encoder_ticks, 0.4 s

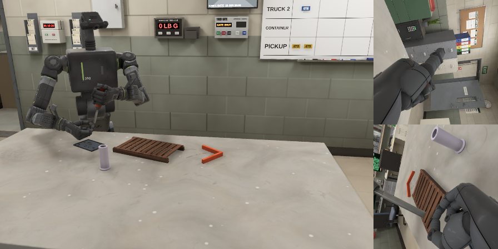R joints 33 24 -20 82 91 -54 53, 567 -75 124, -10 99 3, 87 10 -48, 0, tips 18 39 106, 19 51 108, 7 45 66, -10 42 58, -22 40 53. L joints 59 2 -27 60 105 -45 48, 643 -90 333, -21 -90 39, -90 34 29, 0, tips 67 -94 80, 22 -45 75, 5 -40 71, -12 -38 70, -29 -47 75. Torso joints 249. Base. Camera 2131 -222 618, -88 36 -31, 38 92 -1
2427,2318,1815,2980,3086,1433,2648,0,18,39,106,19,51,108,7,45,66,-10,42,58,-22,40,53,2722,2066,1746,2728,3242,1540,2594,0,67,-94,80,22,-45,75,5,-40,71,-12,-38,70,-29,-47,75,249,0,0,2048

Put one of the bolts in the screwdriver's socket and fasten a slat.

2431,2314,1815,2983,3081,1440,2668,0,17,42,105,20,47,104,7,45,66,-10,42,58,-21,40,53,2724,2067,1744,2729,3240,1540,2597,0,65,-95,80,22,-45,71,6,-42,67,-12,-39,67,-29,-46,73,249,0,0,2048
